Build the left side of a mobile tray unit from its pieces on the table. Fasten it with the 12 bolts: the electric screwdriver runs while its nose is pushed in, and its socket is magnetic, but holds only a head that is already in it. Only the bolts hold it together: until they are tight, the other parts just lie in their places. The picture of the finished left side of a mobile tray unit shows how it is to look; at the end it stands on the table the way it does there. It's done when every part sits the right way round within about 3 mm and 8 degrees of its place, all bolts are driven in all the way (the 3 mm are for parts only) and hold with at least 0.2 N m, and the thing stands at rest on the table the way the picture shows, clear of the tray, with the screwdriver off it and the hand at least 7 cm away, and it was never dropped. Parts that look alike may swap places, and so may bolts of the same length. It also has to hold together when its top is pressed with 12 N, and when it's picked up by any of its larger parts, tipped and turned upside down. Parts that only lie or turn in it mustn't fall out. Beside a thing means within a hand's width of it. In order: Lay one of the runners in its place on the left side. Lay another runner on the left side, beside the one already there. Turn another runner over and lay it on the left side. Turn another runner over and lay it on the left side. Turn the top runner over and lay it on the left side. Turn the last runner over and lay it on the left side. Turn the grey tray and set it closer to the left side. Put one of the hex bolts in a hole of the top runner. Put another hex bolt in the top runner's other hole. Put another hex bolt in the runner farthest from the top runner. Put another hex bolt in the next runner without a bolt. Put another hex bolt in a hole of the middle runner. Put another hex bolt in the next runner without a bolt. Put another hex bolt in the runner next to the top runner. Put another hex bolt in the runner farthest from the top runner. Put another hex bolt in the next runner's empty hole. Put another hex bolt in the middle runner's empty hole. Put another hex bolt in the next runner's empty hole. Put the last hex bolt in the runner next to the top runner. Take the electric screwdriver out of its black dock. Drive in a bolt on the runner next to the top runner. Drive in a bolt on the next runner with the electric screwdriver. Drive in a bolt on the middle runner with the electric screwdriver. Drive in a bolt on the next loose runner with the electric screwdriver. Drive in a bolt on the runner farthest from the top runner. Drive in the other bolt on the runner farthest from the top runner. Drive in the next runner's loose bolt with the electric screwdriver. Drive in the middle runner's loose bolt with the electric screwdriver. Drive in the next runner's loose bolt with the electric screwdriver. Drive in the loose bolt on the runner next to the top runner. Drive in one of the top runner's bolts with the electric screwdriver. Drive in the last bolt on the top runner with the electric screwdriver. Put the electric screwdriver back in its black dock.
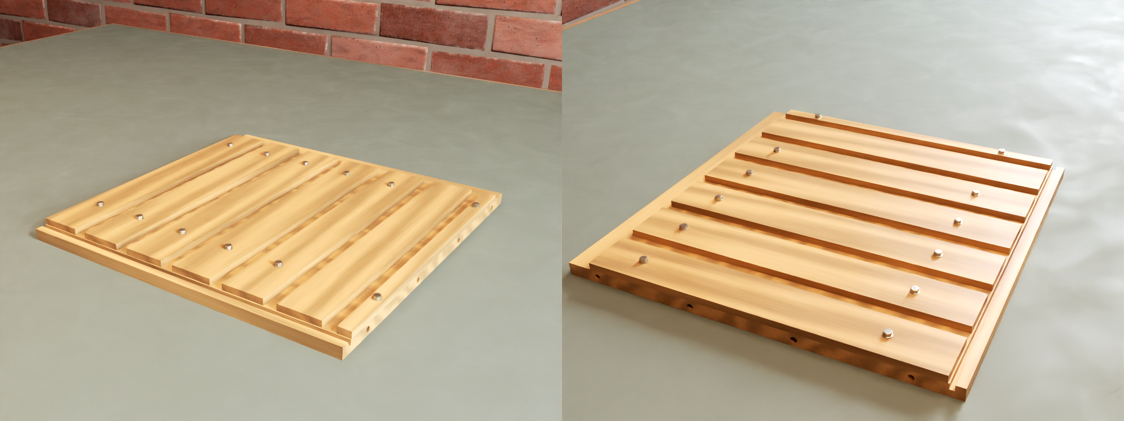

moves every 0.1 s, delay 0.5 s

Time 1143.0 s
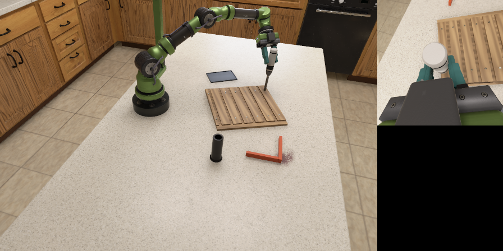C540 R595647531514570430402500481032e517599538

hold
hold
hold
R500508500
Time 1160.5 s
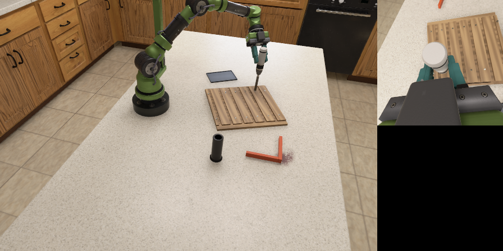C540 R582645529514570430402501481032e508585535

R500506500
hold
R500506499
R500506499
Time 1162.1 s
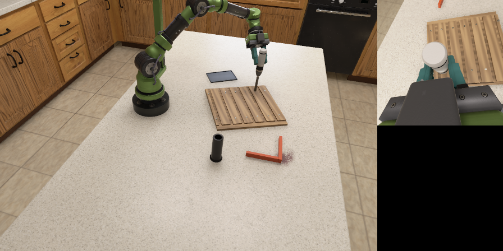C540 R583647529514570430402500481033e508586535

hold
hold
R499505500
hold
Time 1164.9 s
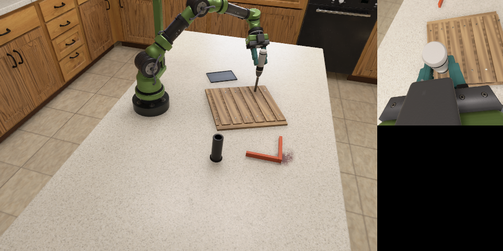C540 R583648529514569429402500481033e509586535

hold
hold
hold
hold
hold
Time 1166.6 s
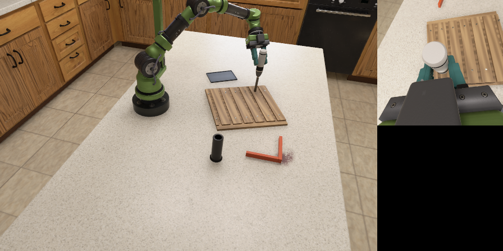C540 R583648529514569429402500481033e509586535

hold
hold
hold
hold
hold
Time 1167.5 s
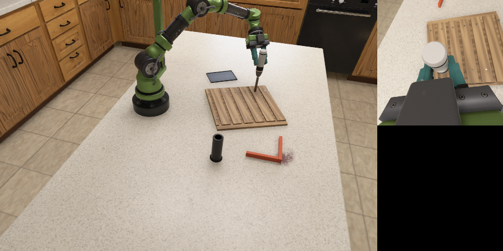C540 R583648529514569429402500481033e509586535

hold
hold
hold
hold
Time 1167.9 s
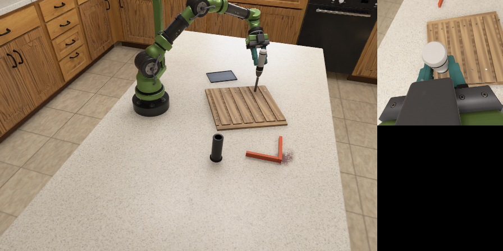C540 R583648529514569429402500481033e509586535

R499500501501499500500
R499497501501497500500
R499496501501497500500
R499496501501498501500
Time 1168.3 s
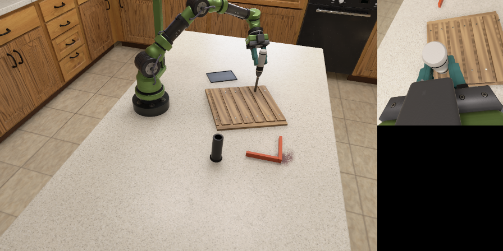C540 R583648529514569429402500481033e509586535

R500493501
R500492501
R499493500
R495494499
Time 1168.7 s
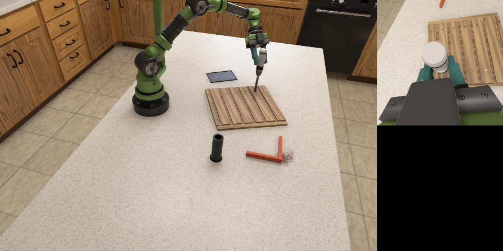C540 R583647529516569430402501478033e507585535

R488494499499501499500
R481495499499502499500
R477497498499502500500
R478499498499502500500
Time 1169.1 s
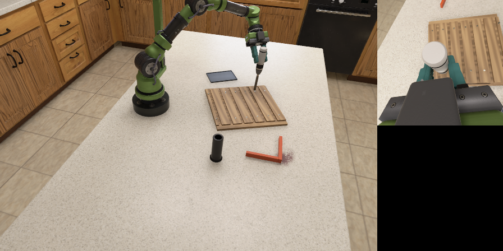C540 R582645529516570431403500478033e507584534

R484501499500502500500
R490502500
R495501500500501501500
hold
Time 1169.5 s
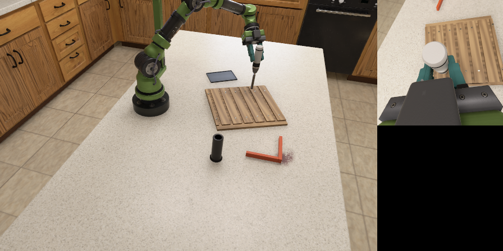C540 R575643529515570430402501479033e502579533

hold
hold
hold
hold
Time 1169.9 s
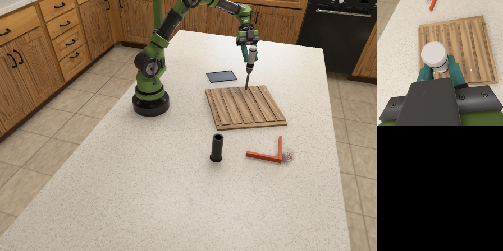C540 R570644528514570430402500481033e499577532

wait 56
R500500500
R500502499
R501504498
R500504498
R500503499
R500502500
hold
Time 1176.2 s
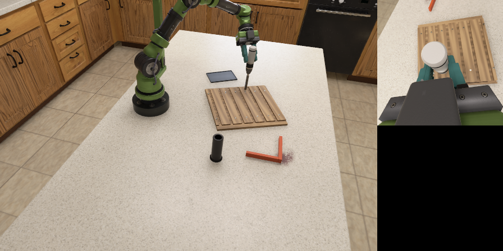C540 R570644528513570429402500481033e500577532

R499501501
hold
R500503501
R500504500500500500500
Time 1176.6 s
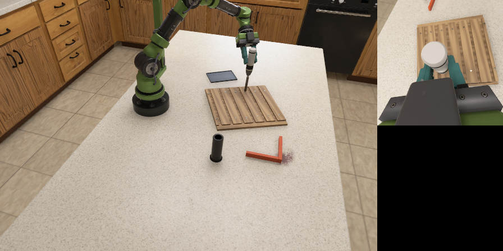C540 R570646528513570429402500481033e500577532

R500504500
R500505500
R500506500
R499506500
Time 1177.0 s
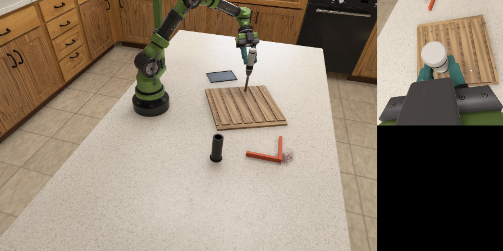C540 R570646528513569429402500481033e500577533

hold
hold
hold
R500505500
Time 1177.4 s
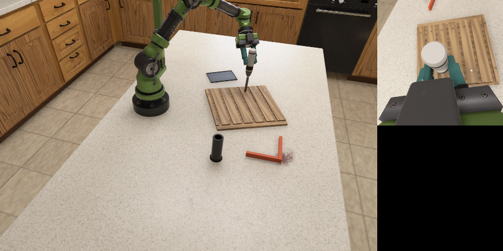C540 R570647528513569429402500481033e500578533

hold
hold
hold
hold
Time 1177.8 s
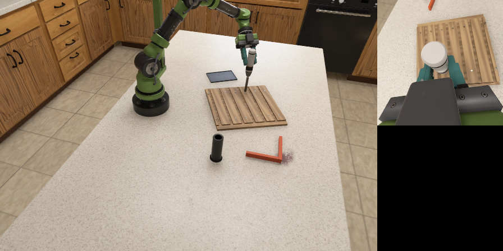C540 R570647528514569429402500481033e500578533

R499505499
hold
hold
R500505499
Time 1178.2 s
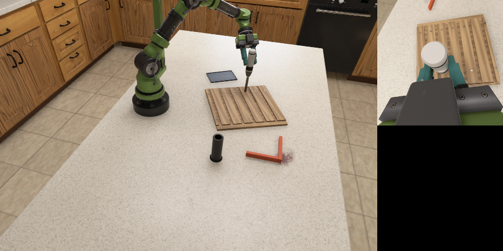C540 R570647528514569429402500481033e500578533

hold
hold
hold
hold
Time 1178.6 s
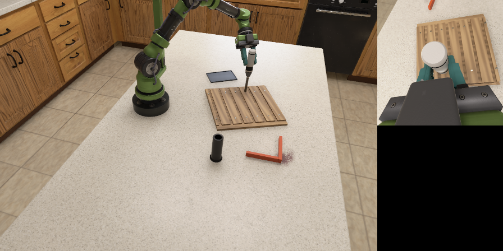C540 R570647528514569429402500481033e500578533

hold
hold
R499505500
hold
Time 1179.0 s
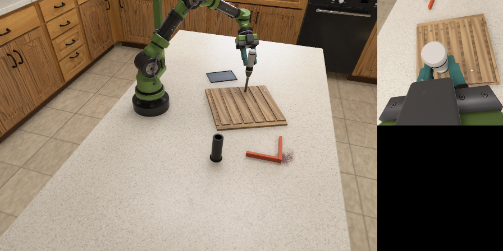C540 R570648528514569429402500481033e500578533

hold
R500505499
hold
hold
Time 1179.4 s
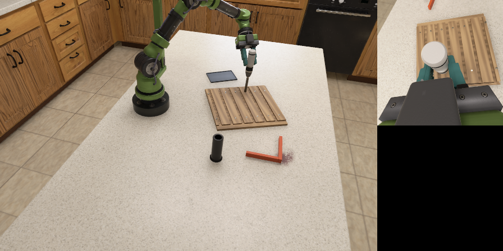C540 R570648528514569429402500481033e500578533

hold
hold
hold
hold
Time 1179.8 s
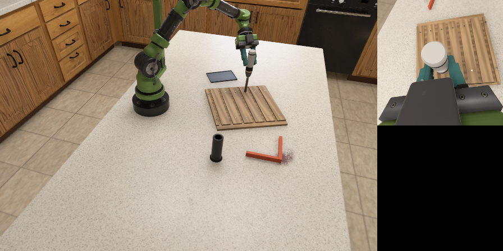C540 R570648528514569429402500481033e501578533

hold
hold
hold
hold
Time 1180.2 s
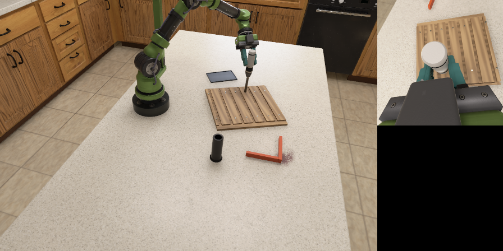C540 R570648528514569429402500481033e501578533

hold
hold
hold
hold
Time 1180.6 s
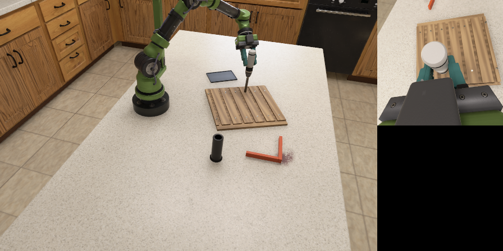C540 R570648528514569429402500481033e501578533

hold
hold
hold
hold
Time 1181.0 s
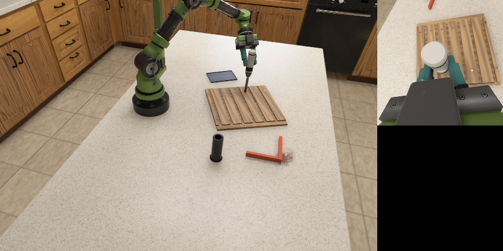C540 R570648528514569429402500481033e501578533

hold
hold
hold
hold
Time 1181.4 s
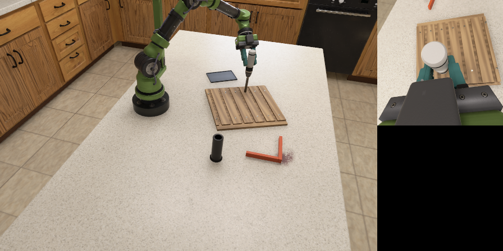C540 R570648528514569429402500481033e501578533

hold
hold
hold
hold
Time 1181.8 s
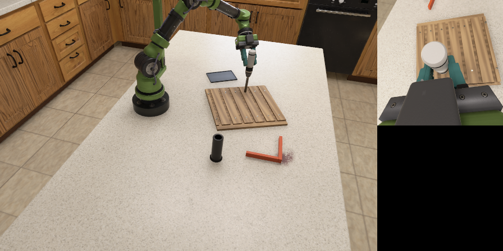C540 R570648528514569429402500481033e501578533

hold
hold
hold
hold
hold
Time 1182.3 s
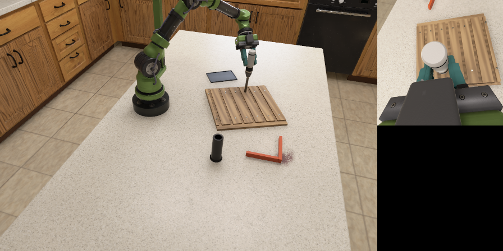C540 R570648528514569429402500481033e501578533

hold
hold
hold
hold
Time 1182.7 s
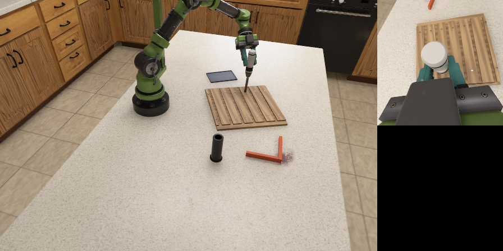C540 R570648528514569429402500481033e501578533

hold
hold
hold
hold
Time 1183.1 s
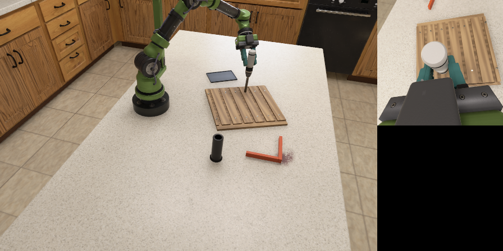C540 R570648528514569429402500481033e501578533

hold
hold
hold
hold
hold
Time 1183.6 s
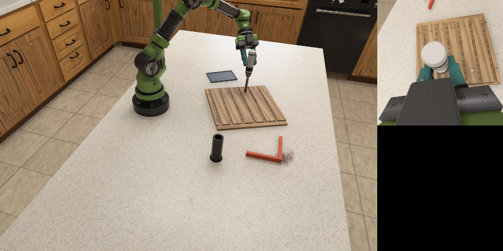C540 R570648528514569429402500481033e501578533

hold
hold
hold
hold
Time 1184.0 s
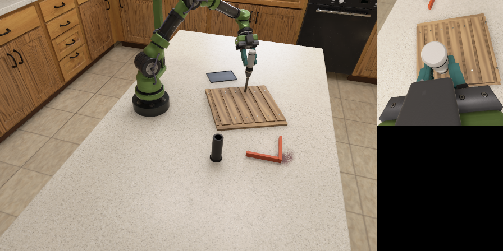C540 R570648528514569429402500481033e501578533

hold
hold
hold
hold
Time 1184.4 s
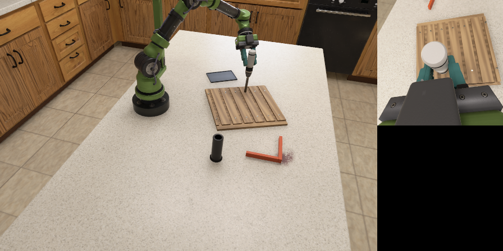C540 R570648528514569429402500481033e501578533

hold
hold
hold
hold
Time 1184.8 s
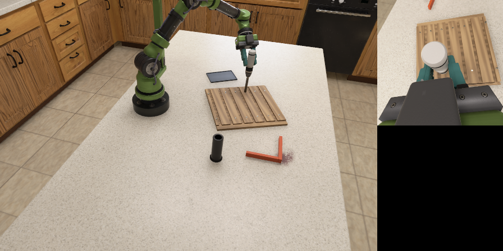C540 R570648528514569429402500481033e501578533

hold
hold
hold
hold
hold
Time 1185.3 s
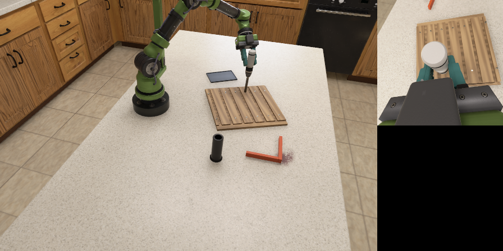C540 R570648528514569429402500481033e501578533

hold
hold
hold
hold
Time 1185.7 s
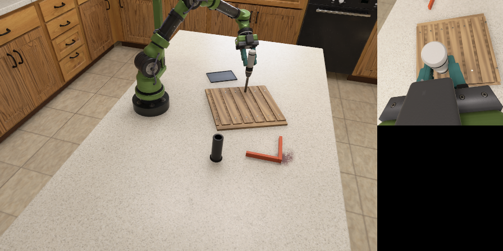C540 R570648528514569429402500481033e501578533

hold
hold
hold
hold
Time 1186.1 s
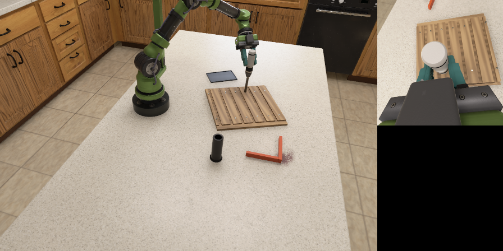C540 R570648528514569429402500481033e501578533

hold
hold
hold
hold
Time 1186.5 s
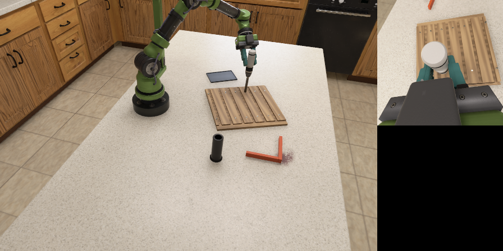C540 R570648528514569429402500481033e501578533

hold
hold
hold
hold
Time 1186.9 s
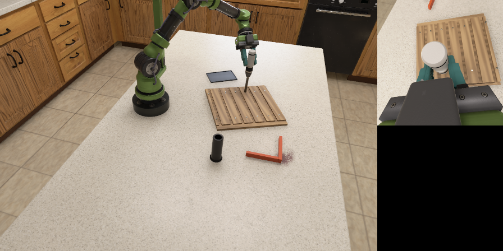C540 R570648528514569429402500481033e501578533

hold
hold
hold
hold
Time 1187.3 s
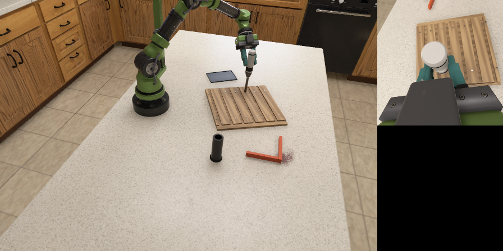C540 R570648528514569429402500481033e501578533

hold
hold
hold
hold
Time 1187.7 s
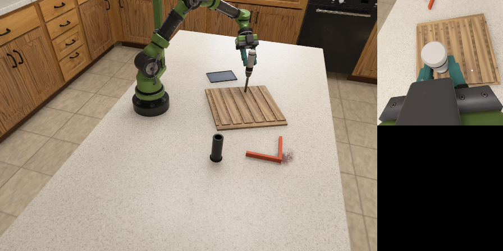C540 R570648528514569429402500481033e501578533

hold
hold
hold
hold
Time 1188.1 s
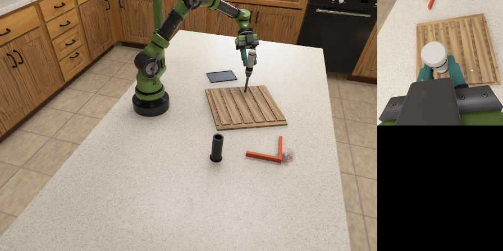C540 R570648528514569429402500481033e501578533

hold
hold
hold
hold
hold
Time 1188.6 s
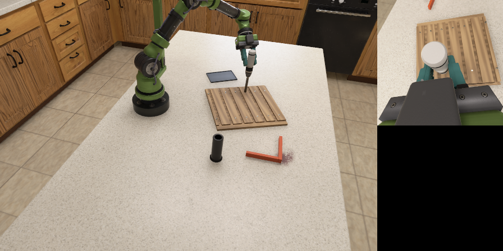C540 R570648528514569429402500481033e501578533

hold
hold
hold
hold
hold
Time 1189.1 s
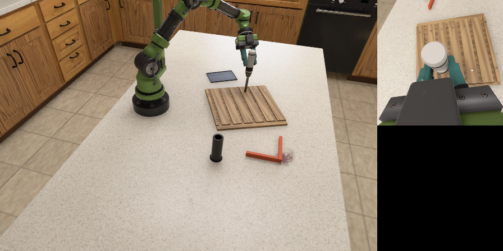C540 R570648528514569429402500481033e501578533

hold
hold
hold
hold
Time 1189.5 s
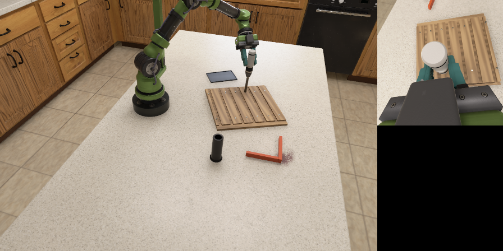C540 R570648528514569429402500481033e501578533

hold
hold
hold
hold
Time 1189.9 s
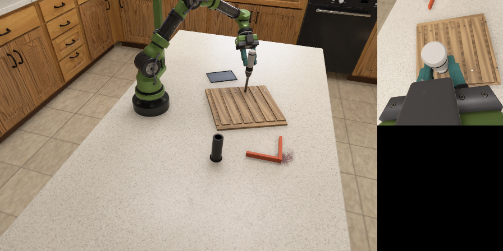C540 R570648528514569429402500481033e501578533

hold
hold
hold
hold
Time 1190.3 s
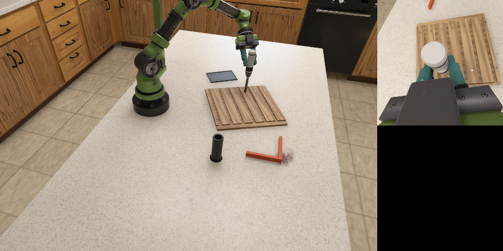C540 R570648528514569429402500481033e501578533

hold
hold
hold
hold
hold
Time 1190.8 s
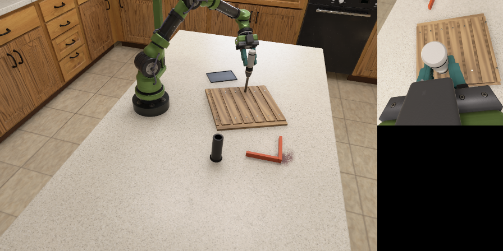C540 R570648528514569429402500481033e501578533

hold
hold
hold
hold
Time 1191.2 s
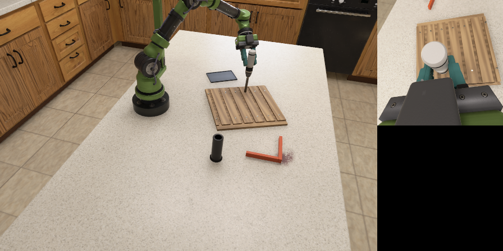C540 R570648528514569429402500481033e501578533

hold
hold
hold
hold
hold
